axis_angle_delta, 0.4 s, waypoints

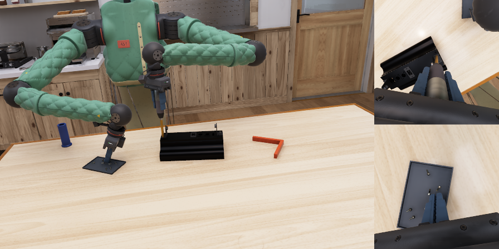R 738 -129 18, -6 -40 -91, -99 15 0, 2. L 713 109 213, 0 -1 -100, -77 -64 0, 31. Base. Camera 1909 113 635, -92 8 -39, 12 99 -8

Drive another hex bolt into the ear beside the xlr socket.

right position: 0.0 0.0 0.1; rotation: 0.58 0.58 0.58 0.2; gripper: 0.0
left position: 0.0 0.0 -0.2; rotation: 0.95 -0.29 0.06 0.4; gripper: 2.1
